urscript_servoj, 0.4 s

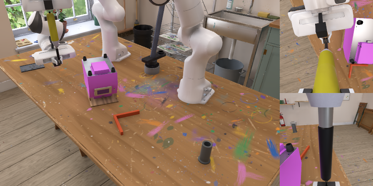R joints 8 17 5 131 105 68 31, 579 -86 226, 20 97 -16, 98 -21 0, 2. L joints 15 27 36 69 -16 89 -64, 581 -74 447, 0 0 -100, -93 37 0, 34. Camera 1031 974 735, -58 -61 -54, -73 69 0
servoj([0.1392, 0.2927, 0.0813, 2.2860, 1.8397, 1.1933, 0.5444]) # right
rq_move(250) # right
servoj([0.2571, 0.4770, 0.6217, 1.1988, -0.2714, 1.5473, -1.1140]) # left
rq_move(148) # left

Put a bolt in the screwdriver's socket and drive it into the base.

servoj([0.1383, 0.2788, 0.0813, 2.2884, 1.8355, 1.1919, 0.5559]) # right
rq_move(255) # right
servoj([0.2578, 0.4770, 0.6218, 1.1955, -0.2716, 1.5501, -1.1142]) # left
rq_move(255) # left
